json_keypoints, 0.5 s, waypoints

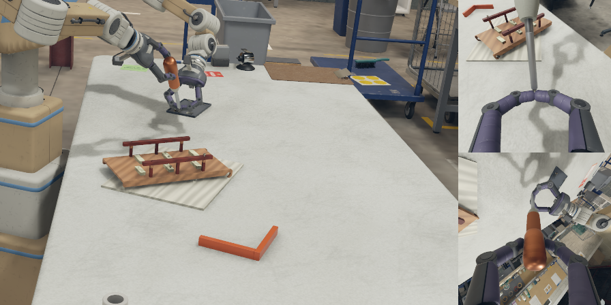R 424 27 224, 40 75 -53, -38 66 64, 29, tips 0 -24 145, 0 22 146. L 419 150 71, 0 -76 -65, -100 0 0, 0, tips 0 7 130, 0 -6 130. Base. Camera 1027 -1787 739, -21 91 -36, 96 26 9
{"right": {"points": [375.7, -62.9, 287.0, 433.3, 10.7, 207.9, 414.6, 43.0, 239.4], "thumb": [0.0, -23.7, 145.2], "index": [0.0, 21.7, 145.7]}, "left": {"points": [418.9, 241.3, 148.9, 408.8, 149.7, 71.4, 428.8, 149.7, 71.4], "thumb": [0.0, 6.6, 129.5], "index": [0.0, -5.8, 130.0]}, "base": [0.0, 0.0, 0.000]}

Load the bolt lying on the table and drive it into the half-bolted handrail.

{"right": {"points": [379.0, -51.2, 301.1, 429.4, 15.1, 213.1, 426.3, 39.8, 236.6], "thumb": [0.0, 0.0, 135.3], "index": [0.0, -11.3, 129.5]}, "left": {"points": [419.0, 240.8, 149.2, 408.8, 149.2, 71.7, 428.8, 149.2, 71.7], "thumb": [0.0, 4.8, 128.9], "index": [0.0, -0.9, 127.0]}, "base": [-0.2, 0.5, 0.000]}
